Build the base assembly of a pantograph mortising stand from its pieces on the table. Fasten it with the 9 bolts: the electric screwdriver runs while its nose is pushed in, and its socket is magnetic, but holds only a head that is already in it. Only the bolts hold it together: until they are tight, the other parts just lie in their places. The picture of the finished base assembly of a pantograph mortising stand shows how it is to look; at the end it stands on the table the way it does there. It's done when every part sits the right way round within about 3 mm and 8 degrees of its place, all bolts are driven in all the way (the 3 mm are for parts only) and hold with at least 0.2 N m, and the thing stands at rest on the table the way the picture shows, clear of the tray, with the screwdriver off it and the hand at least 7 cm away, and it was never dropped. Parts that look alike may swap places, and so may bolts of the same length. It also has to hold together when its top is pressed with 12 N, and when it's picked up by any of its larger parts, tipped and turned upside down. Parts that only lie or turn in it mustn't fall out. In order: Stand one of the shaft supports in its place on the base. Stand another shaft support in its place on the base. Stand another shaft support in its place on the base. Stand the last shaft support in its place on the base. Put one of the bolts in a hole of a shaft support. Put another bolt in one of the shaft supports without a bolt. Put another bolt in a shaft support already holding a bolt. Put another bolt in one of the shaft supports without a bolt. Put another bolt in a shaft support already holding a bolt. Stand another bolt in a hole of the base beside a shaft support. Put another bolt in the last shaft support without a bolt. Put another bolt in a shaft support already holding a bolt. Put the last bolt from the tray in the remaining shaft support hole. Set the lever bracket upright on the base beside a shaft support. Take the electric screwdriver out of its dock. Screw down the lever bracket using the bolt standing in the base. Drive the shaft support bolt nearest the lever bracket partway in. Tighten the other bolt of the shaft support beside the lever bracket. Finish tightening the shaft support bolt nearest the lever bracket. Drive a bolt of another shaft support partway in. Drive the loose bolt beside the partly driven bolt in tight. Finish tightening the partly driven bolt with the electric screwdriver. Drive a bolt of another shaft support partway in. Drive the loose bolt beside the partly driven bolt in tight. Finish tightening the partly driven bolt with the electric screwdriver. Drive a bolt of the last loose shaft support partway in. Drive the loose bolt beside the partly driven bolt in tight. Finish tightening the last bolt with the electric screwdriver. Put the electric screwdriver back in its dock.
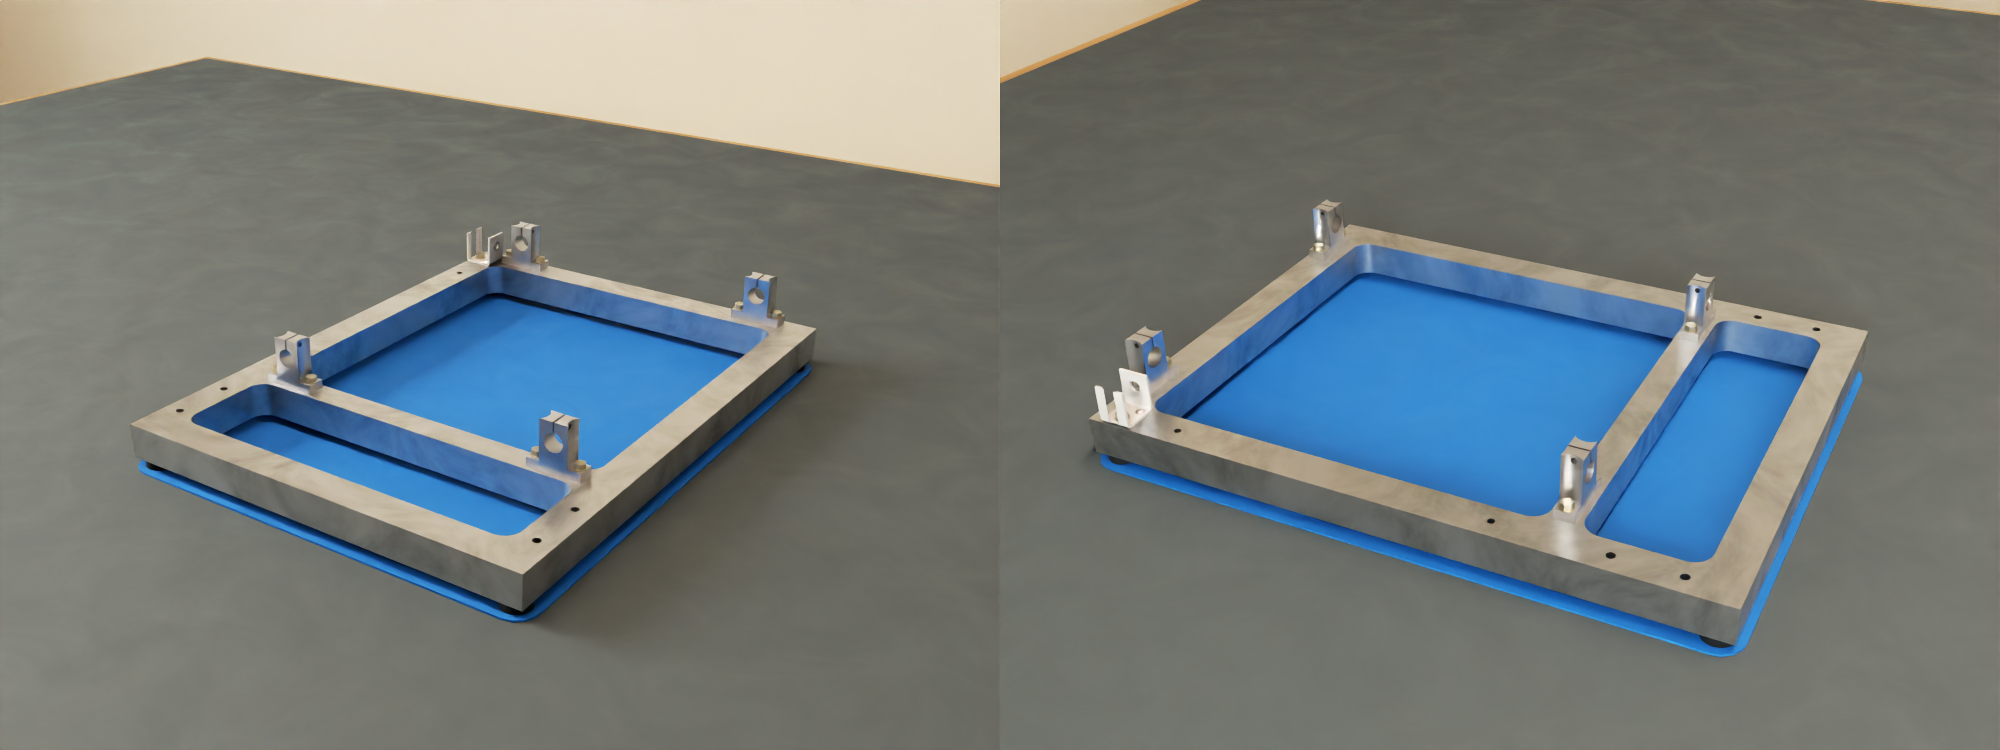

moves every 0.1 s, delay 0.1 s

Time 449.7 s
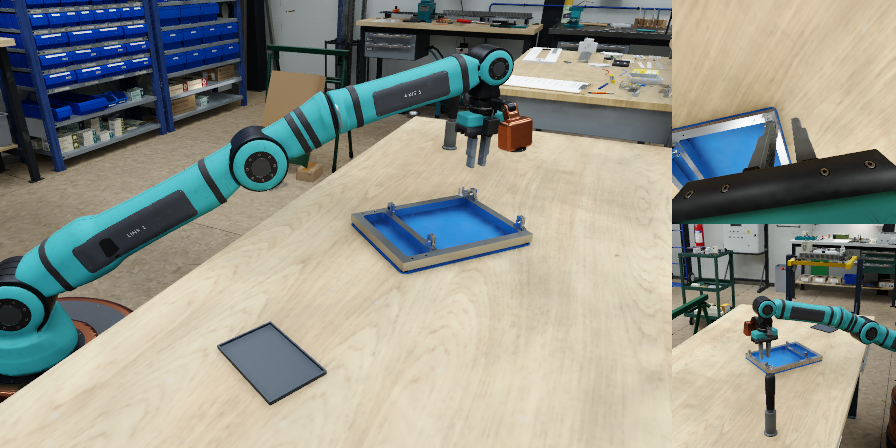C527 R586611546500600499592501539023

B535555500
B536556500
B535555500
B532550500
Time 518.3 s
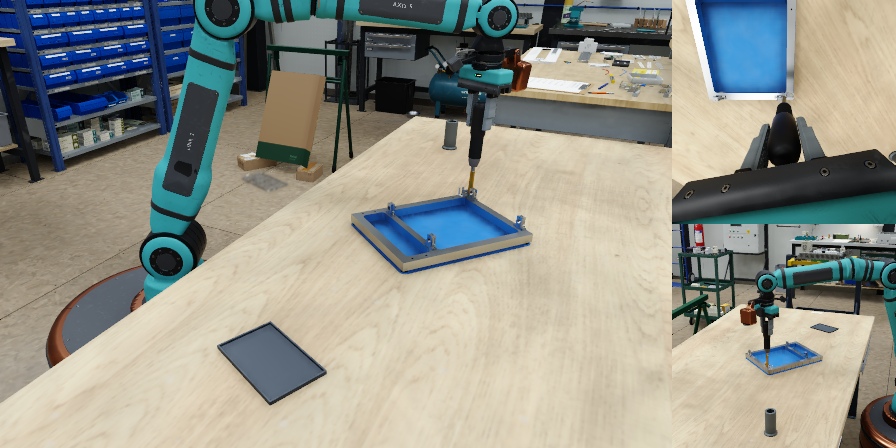C527 R579585535499600498441501581035

R498473499
R500469495
R504473489
R507482484
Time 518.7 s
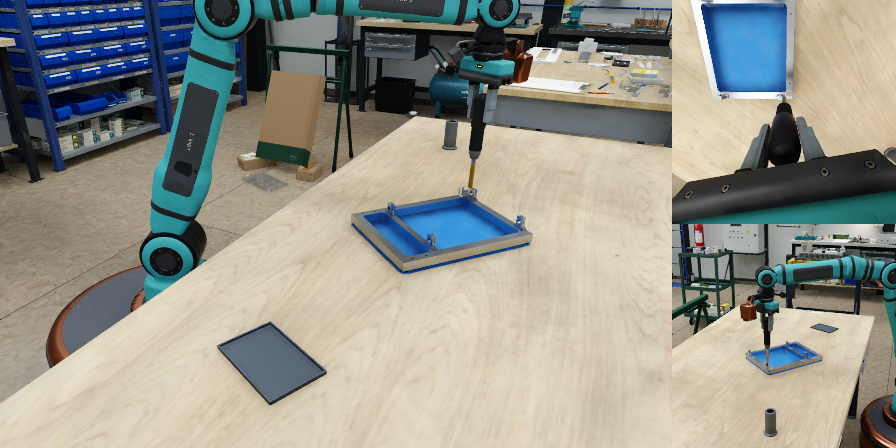C527 R579578534499600498441500581035

R507492484
R505497488
R502499493
hold
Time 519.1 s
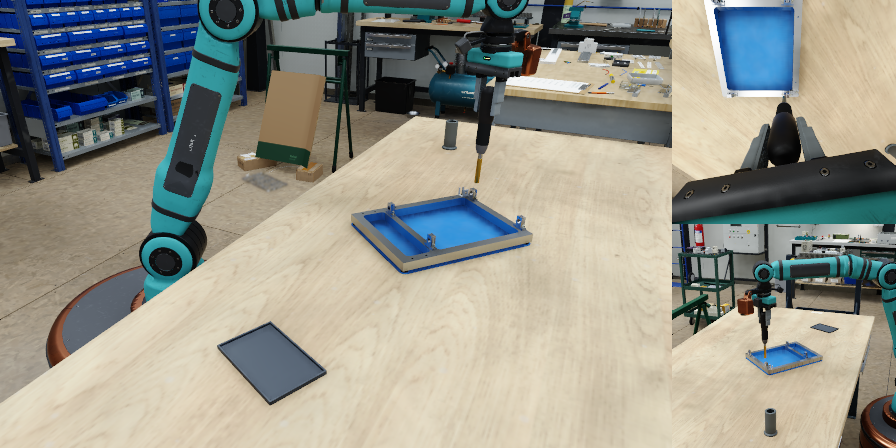C527 R581576529498600499441500581035

hold
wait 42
R498498498
R496500496501500500500
R495501495502500499500
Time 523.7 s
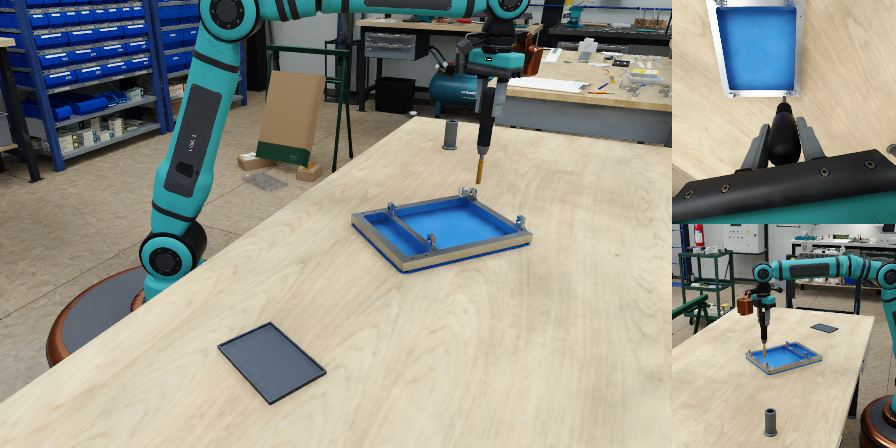C527 R581576529499600498441500581035

R494503494
R495503495503500498500
R496503495
R497503496502500498500
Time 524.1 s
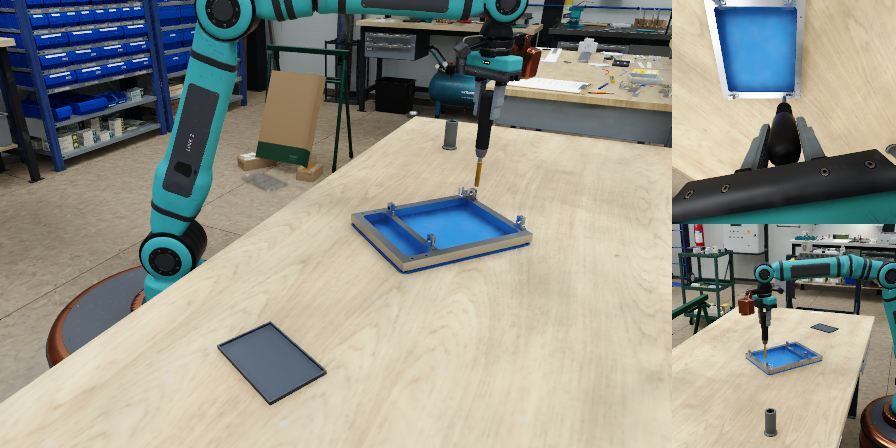C527 R580577528500600501441499581035

R498503497
R498502498501500499500
R498499499501500500500
hold
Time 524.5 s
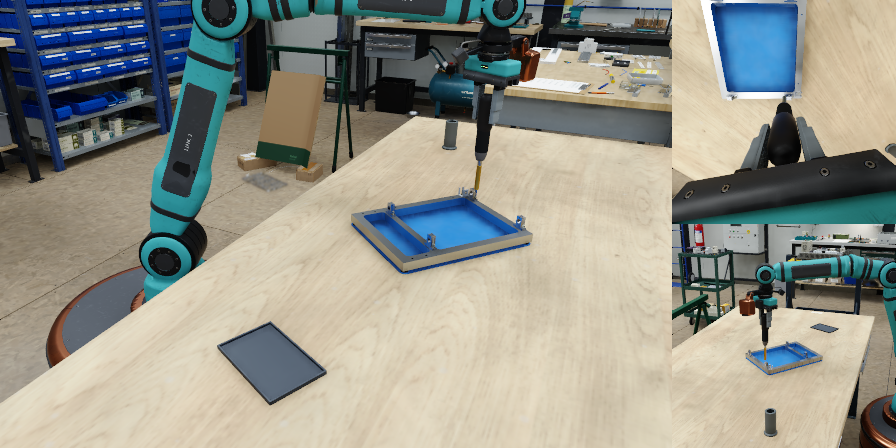C527 R579579527501600502441499581035

hold
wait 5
R499499499
R499500500
R500502500
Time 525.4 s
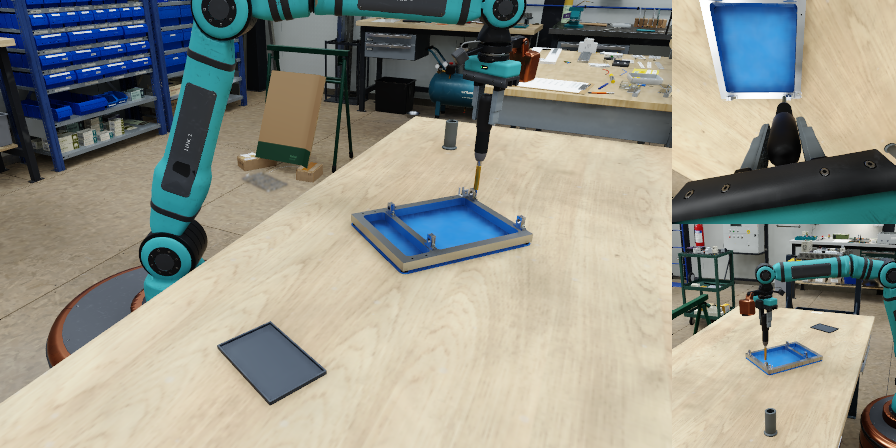C527 R579579527501600503441498581035

R500503499
R499503499
R499503499
R498503500
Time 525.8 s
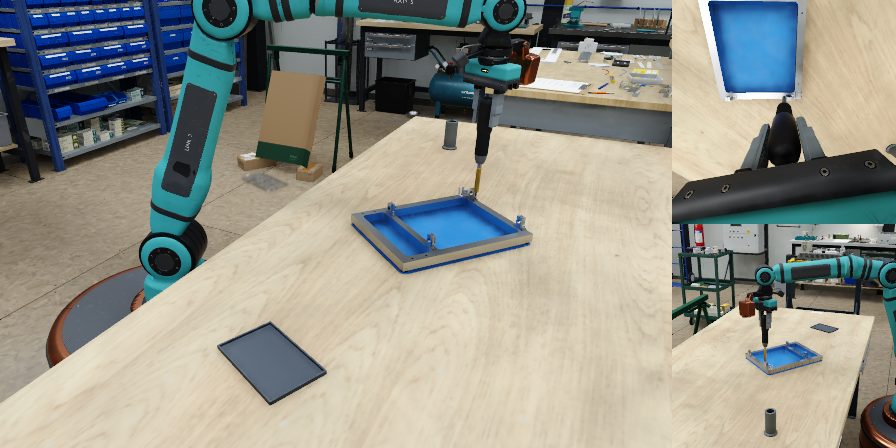C527 R580581527501600503441498581035

R499504500
R499504500
R499503500
hold
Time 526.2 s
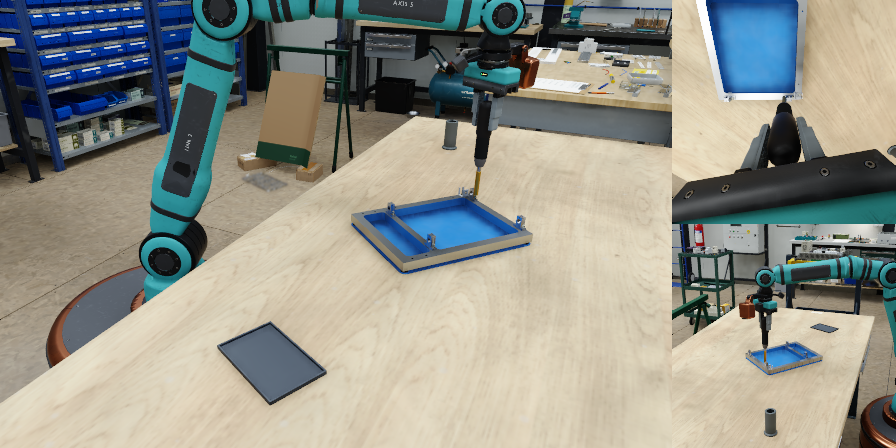C527 R580583527501600503441498581035

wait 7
R499498500
R499500500
R499501500
R499502499
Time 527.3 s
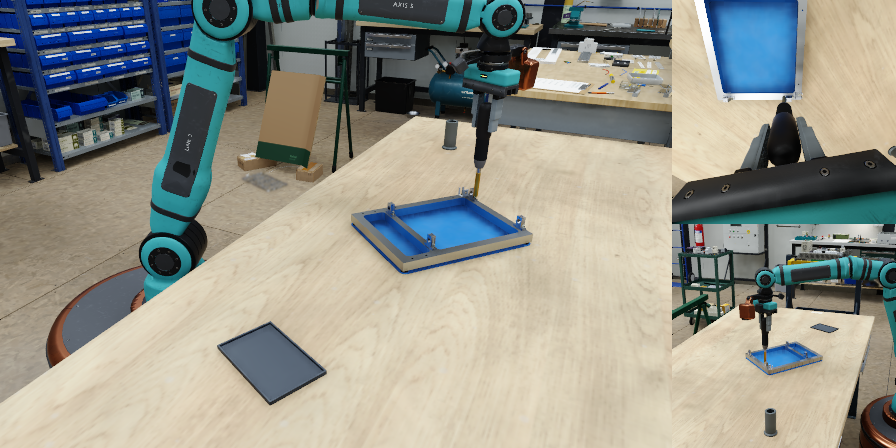C527 R580584527501600503441498581035

hold
R500501499
R500501500
hold
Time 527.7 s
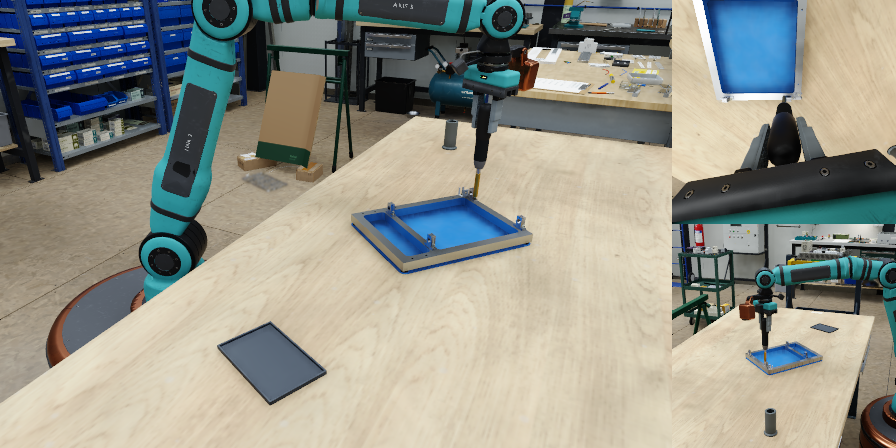C527 R580584527501600504441497581035

R500502500
R500503500
R500504499
R500504499
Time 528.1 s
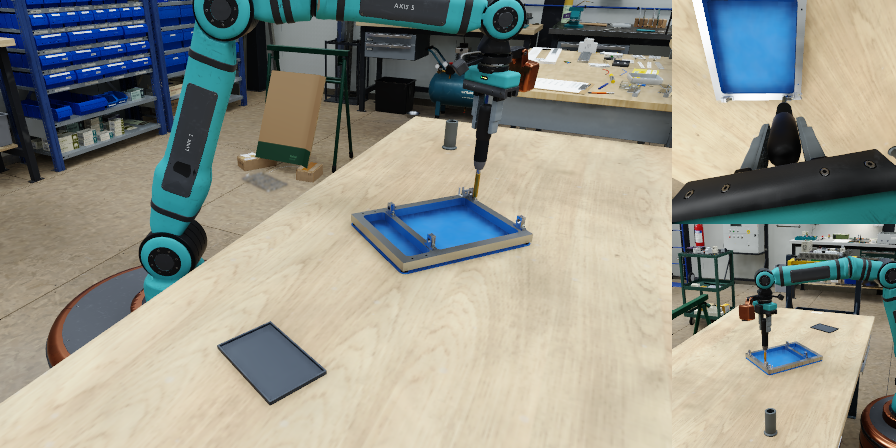C527 R580585527500600503441497581035

R500504500
hold
R499504500
hold
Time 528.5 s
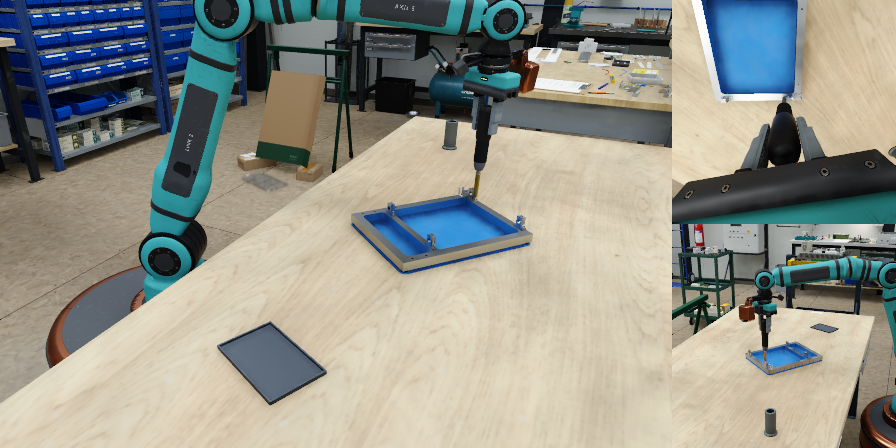C527 R580585527500600503441497581035

hold
R499503499
R500503499
hold
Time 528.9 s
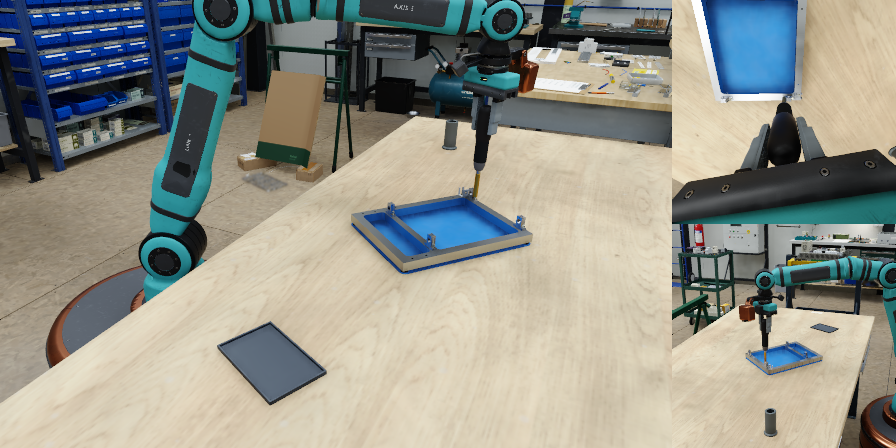C527 R580585527500600503441498581035

R501503501498500500500
R501503503
R502503503497500501500
R502503503497500501500
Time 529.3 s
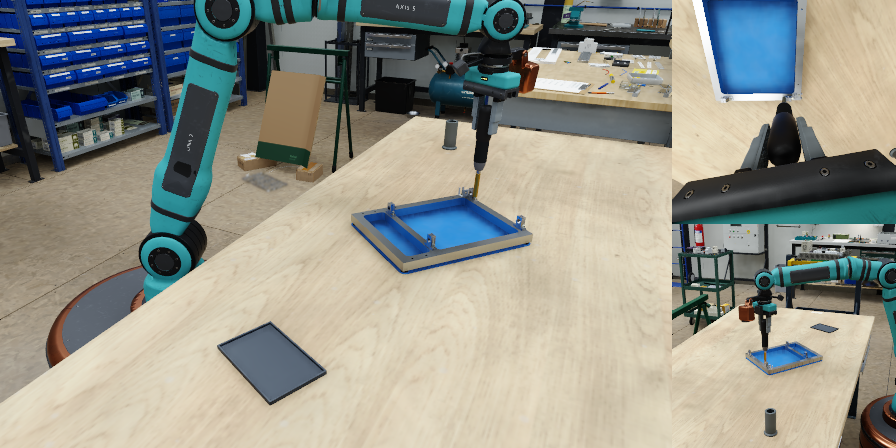C527 R580585528499600501441498581035

R501503503
R501503502498500500500
hold
hold
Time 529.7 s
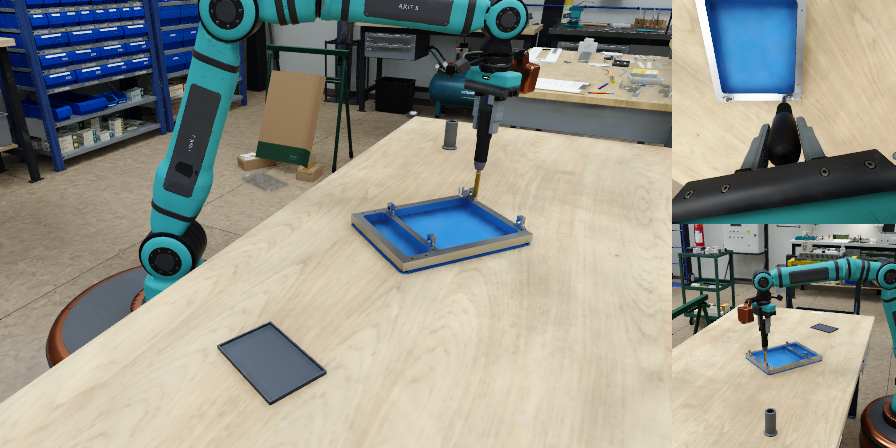C527 R581585529498600499441499581035

R500503501499500499500
hold
hold
R499503500
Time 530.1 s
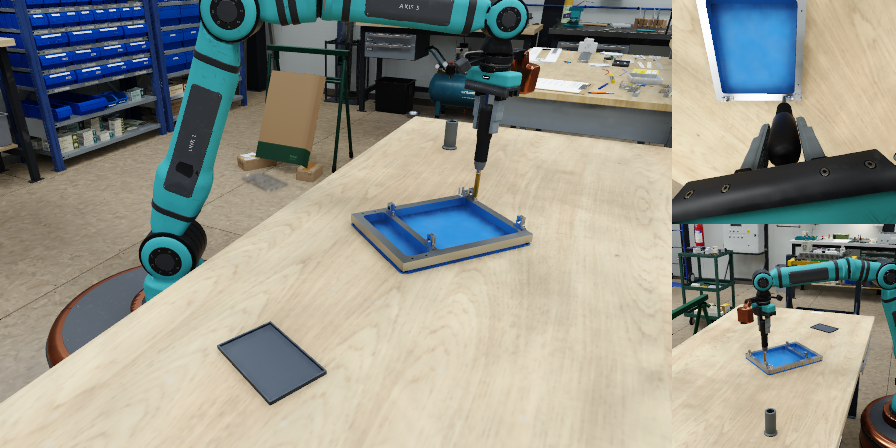C527 R581585529497600499441499581035

R499503499
hold
R500503499
hold
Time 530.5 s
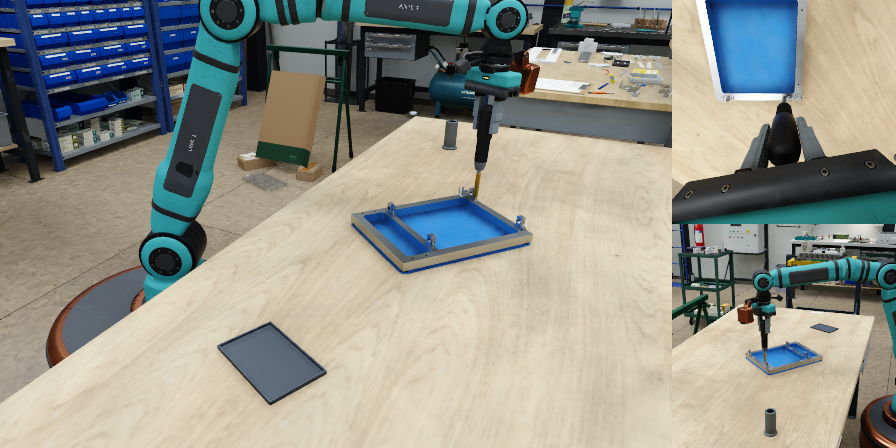C527 R581585529498600499441500581035

hold
hold
hold
hold
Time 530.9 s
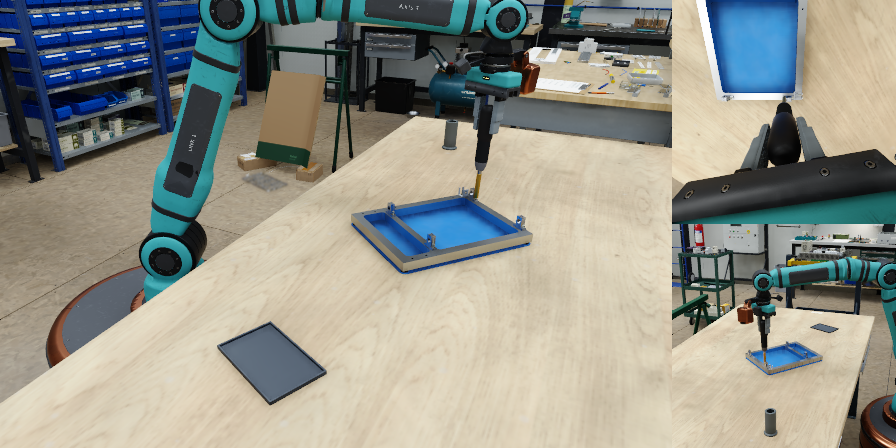C527 R581585529498600499441500581035

hold
hold
hold
hold
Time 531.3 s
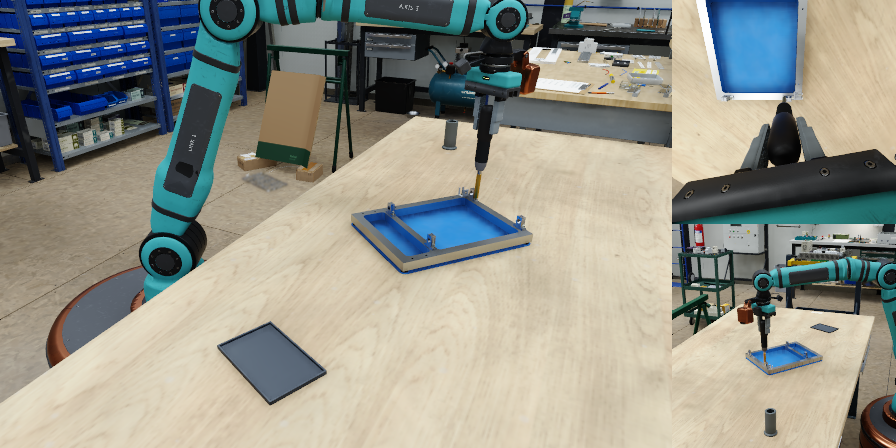C527 R581585529498600499441500581035

R499502500
R499503500
R499503499
hold
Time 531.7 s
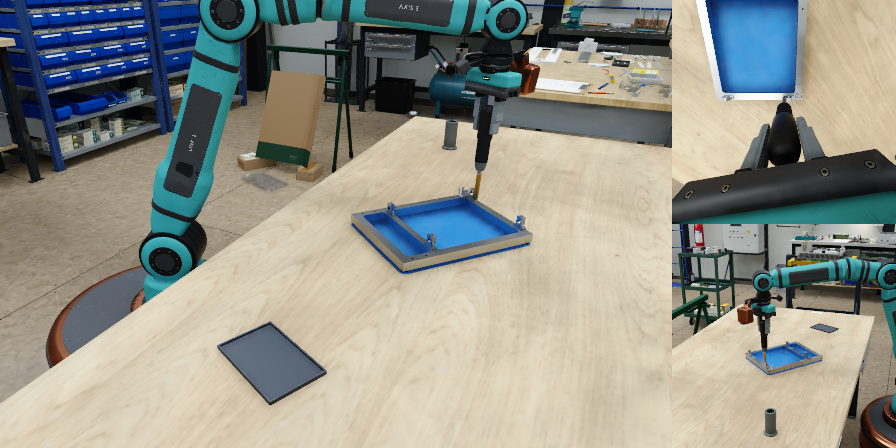C527 R581586529498600499441500581035

hold
R499503500
hold
hold
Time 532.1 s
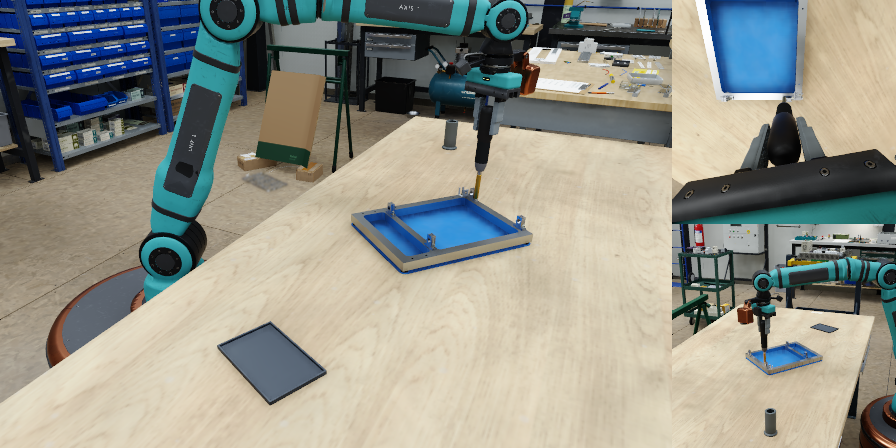C527 R581586529498600499441500581035

R498502500
hold
R498503499
R499503500
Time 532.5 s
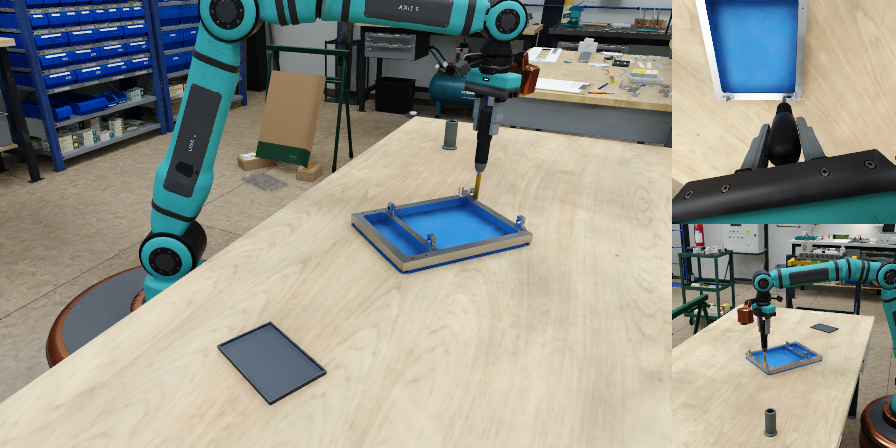C527 R581586529499600499441500581035

hold
hold
R499503500
hold
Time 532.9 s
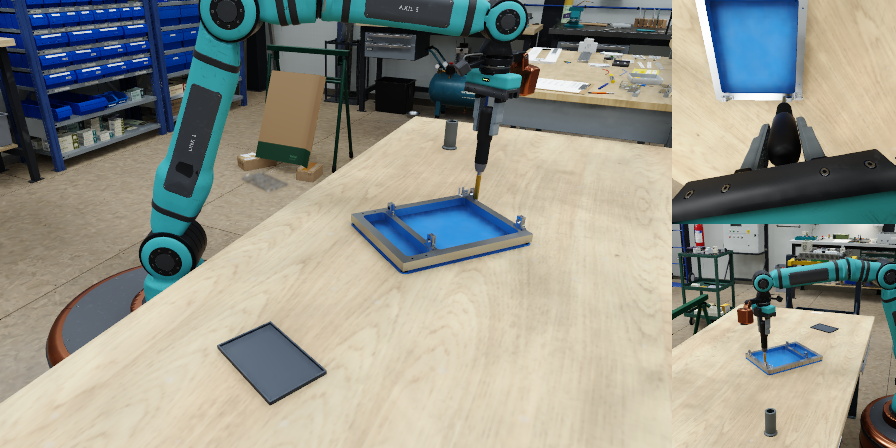C527 R581586529498600499441500581035

hold
hold
R499503499
hold
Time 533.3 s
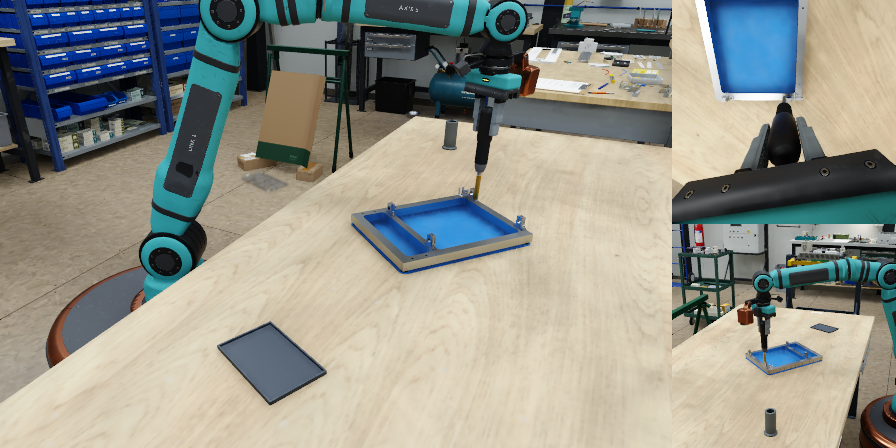C527 R581586529498600499441500581035

hold
hold
hold
R499503500
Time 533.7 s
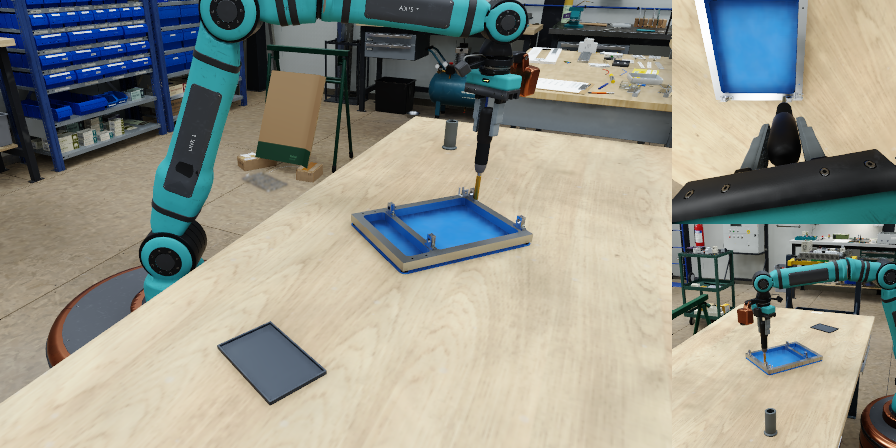C527 R581586529498600499441500580035

hold
hold
hold
hold
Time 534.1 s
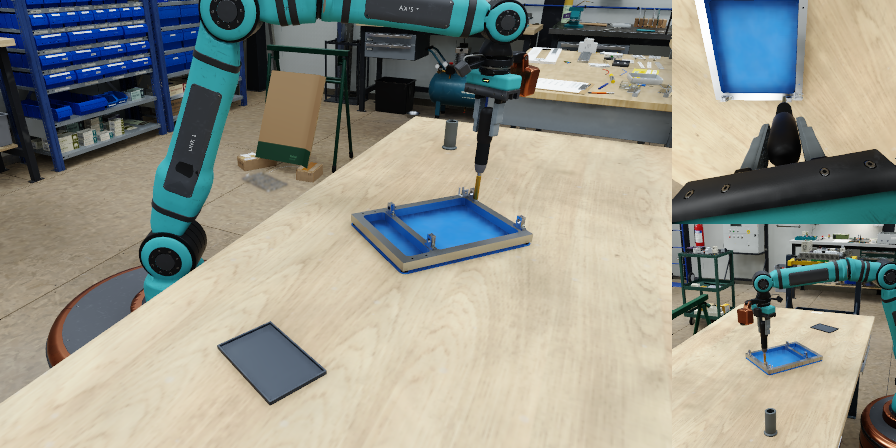C527 R581587529498600499441500581035

hold
hold
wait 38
R499500500
R499496500
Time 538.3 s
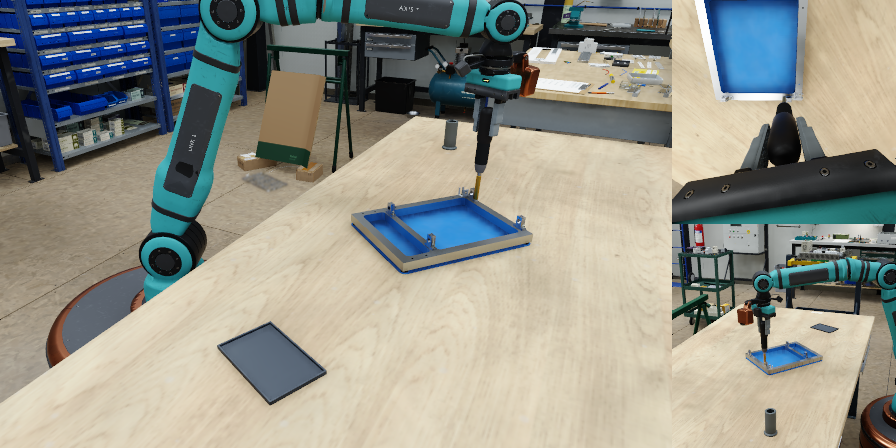C527 R581587529498600499441500581035

R499489499
R499479499
R498467498
R497452498
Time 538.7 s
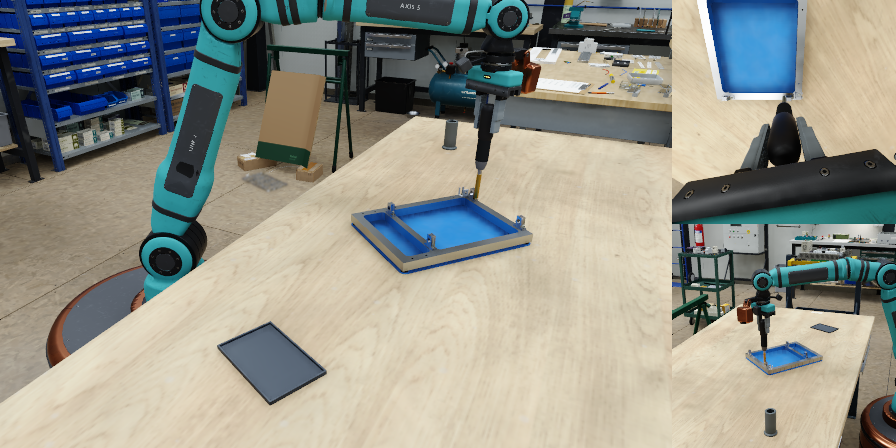C527 R582582529498600499441500581035

R496442499
R498436501
R498433502
R498432503
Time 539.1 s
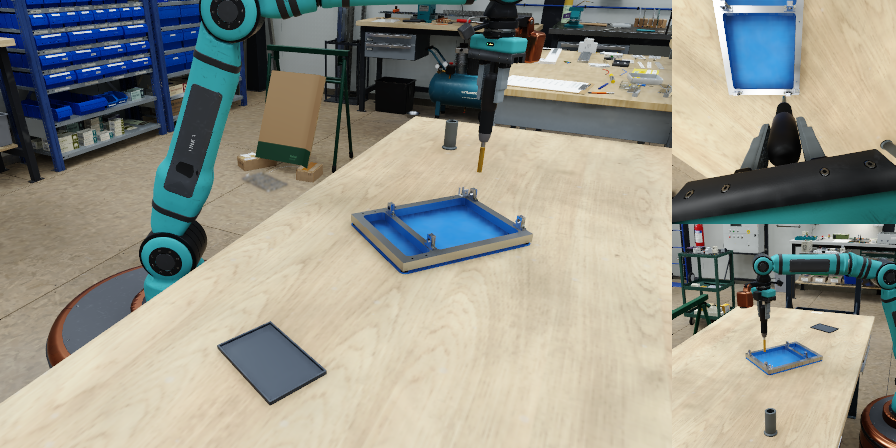C527 R581563529498600499441500581035

R497432504
R497431506
R496452509
R495489511
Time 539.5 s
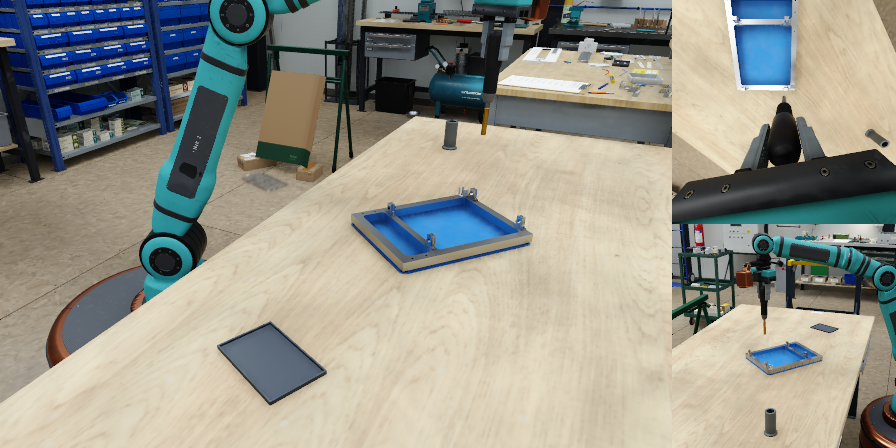C527 R581542531499600499441500581035

R495528511
R495553508
R496560505
R497560502
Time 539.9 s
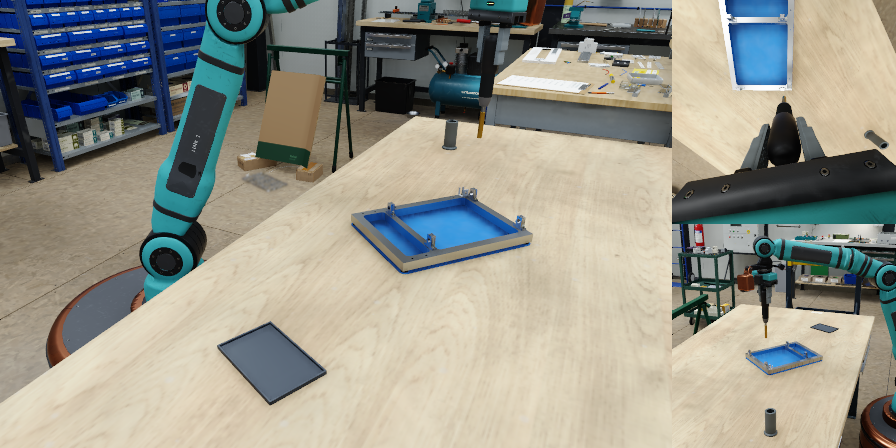C527 R580555534498600498441500581035

R499554501
R500545500
R499534500
R499523500
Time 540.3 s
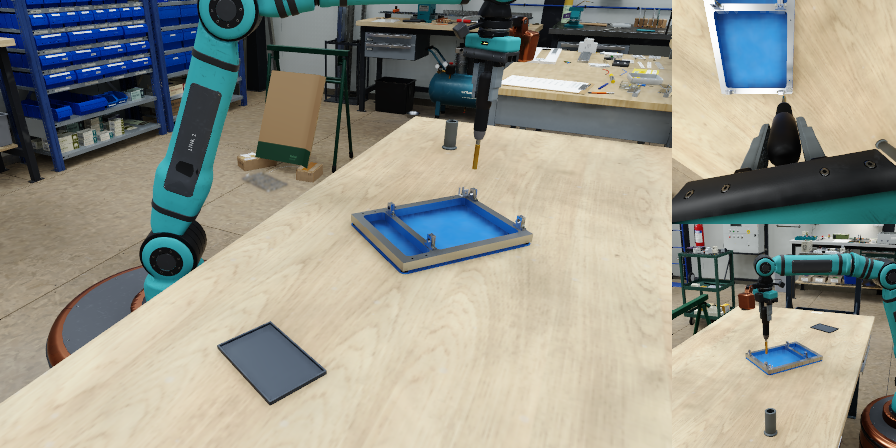C527 R580570535498600498441500581035

R498513499
hold
hold
R499498500
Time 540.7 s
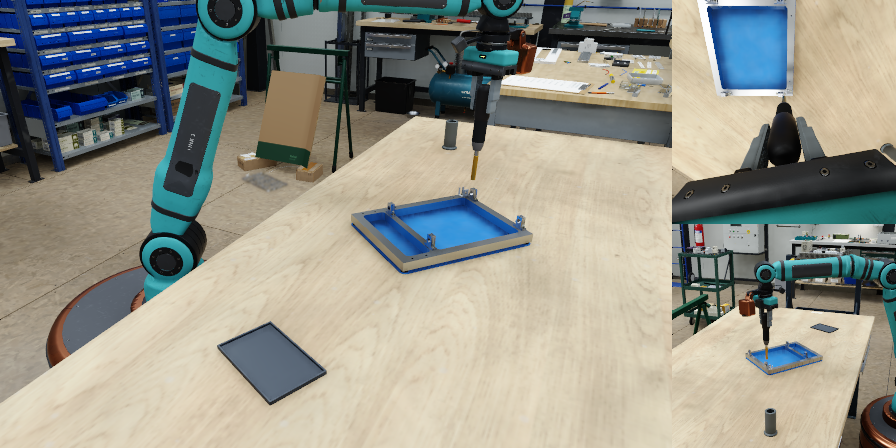C527 R580575534498600499441500581035

R499498500
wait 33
R498499500
R497501500
R497503500
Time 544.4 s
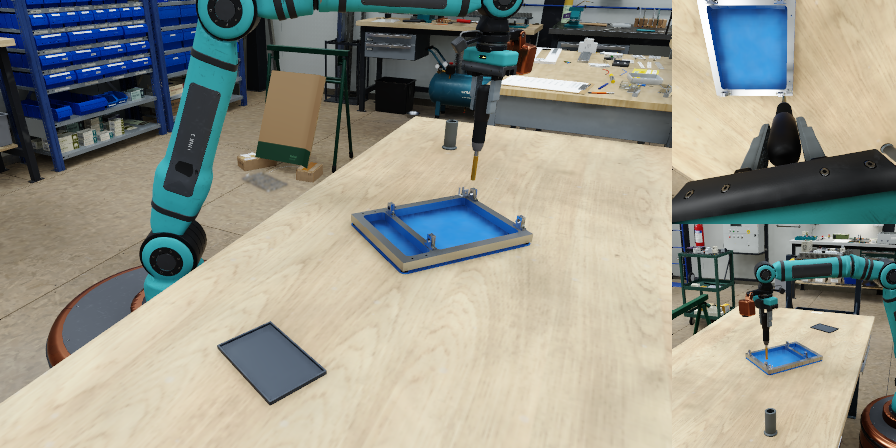C527 R580576535498600499441500581035

R497504500
R498504499
R498505499
R498505499
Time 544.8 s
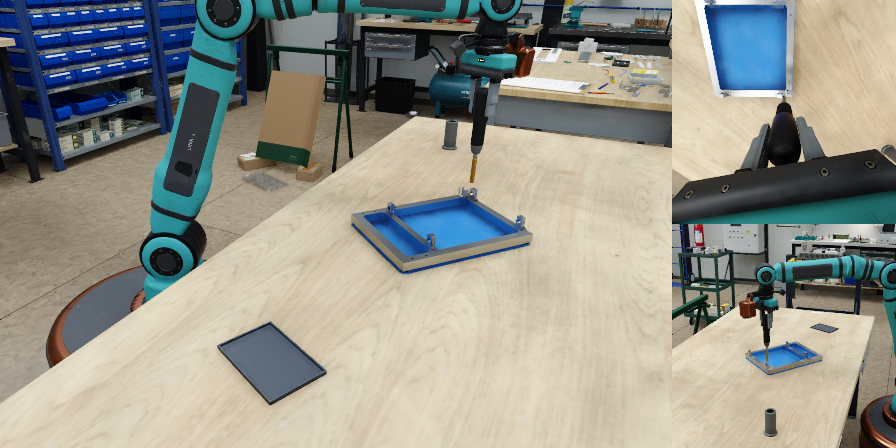C527 R579577535498600499441500581035

R498506500
R499505499
R500505498
R500504497
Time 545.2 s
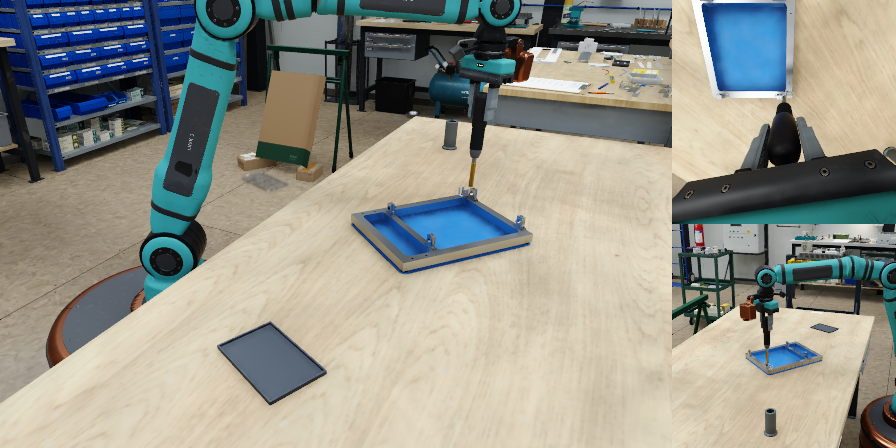C527 R579580535498600499441500581035

R499505498
R499504499
R498503499500501499500
R498502500
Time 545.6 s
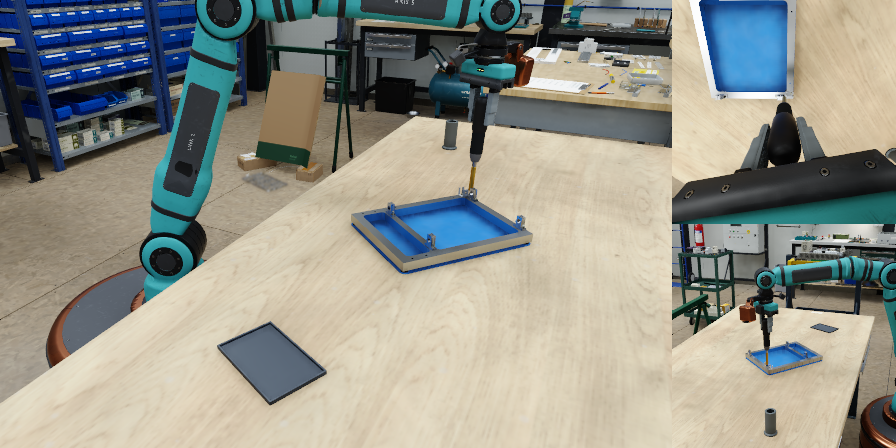C527 R579582534498600499441500581035

R498501500
R499500500
hold
hold
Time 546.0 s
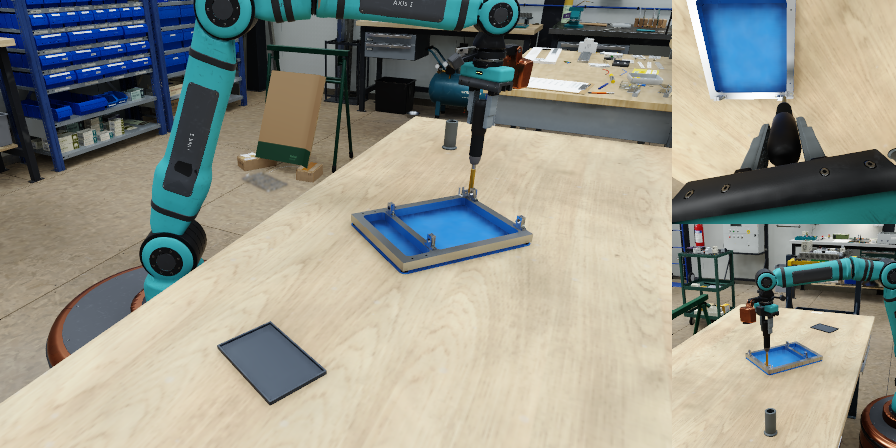C527 R579584534499600499442500581035

R499498499
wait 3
R498499499
R498501499
R498504500
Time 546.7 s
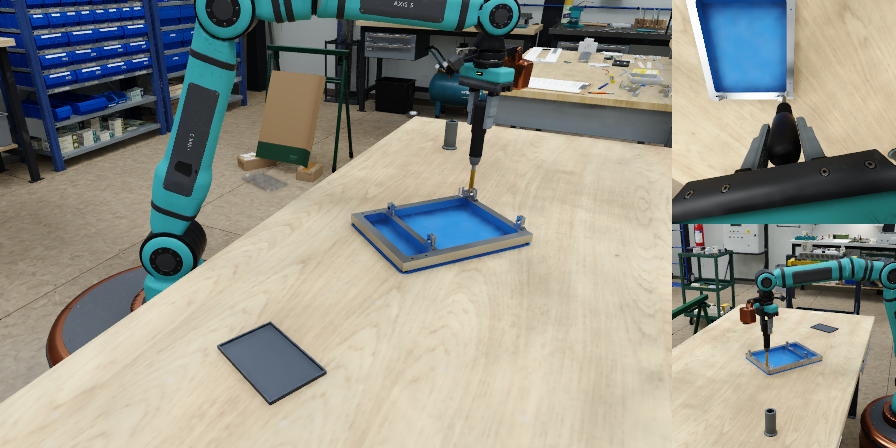C527 R579584534499600499442500581035

R498505500
R498506500
hold
R499503499
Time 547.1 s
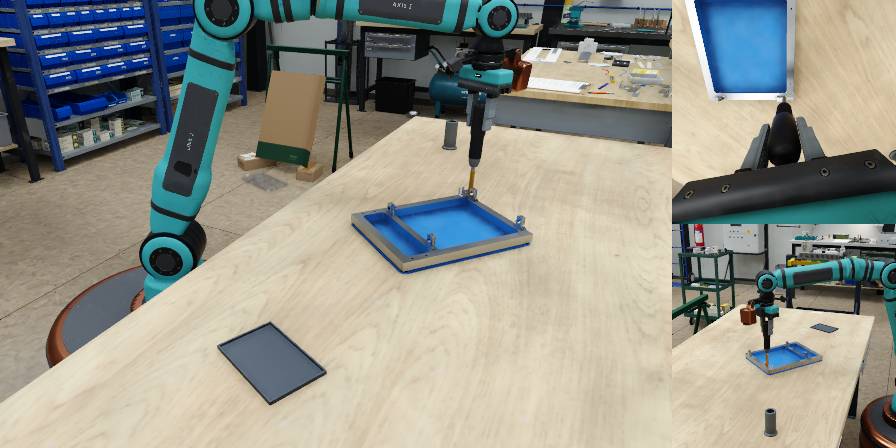C527 R579585534499600499442500581035

hold
R499502499
R499503499
hold
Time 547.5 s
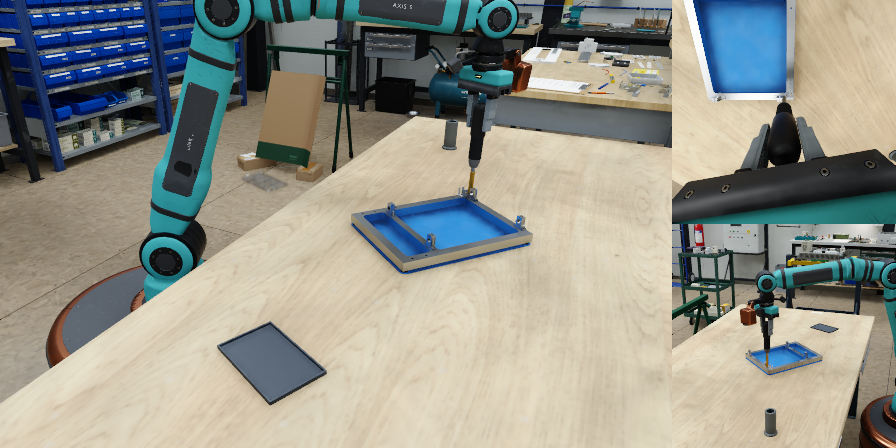C527 R579585534499600499442500581035

R499503499
hold
R499503500
R499503500
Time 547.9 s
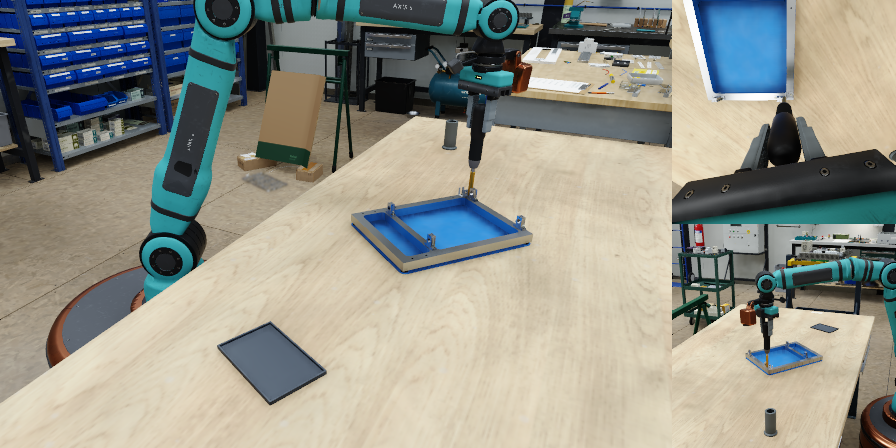C527 R579586534499600499442500581035

hold
R499503499
hold
R498503499
